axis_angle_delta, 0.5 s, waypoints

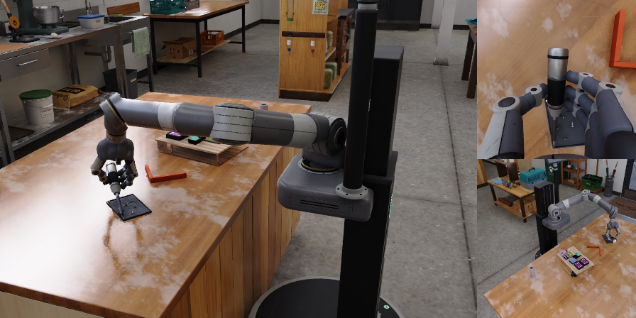R 704 204 74, 31 -21 -93, -73 -68 -9, 28, tips 0 -27 176, 30 24 177, 0 24 178, -30 24 177. Base. Camera -206 1396 751, 34 -86 -39, -93 -36 -2

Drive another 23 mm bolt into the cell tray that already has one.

position: -0.3 0.2 0.0; rotation: 0.56 -0.72 0.41 7.7; gripper: 1.3; thumb: 0.0 2.6 -1.1; index: 0.0 -1.4 -0.4; middle: 0.0 -1.3 -0.4; ring: 0.0 -1.6 -0.6
base: 0.0 0.0 0.0
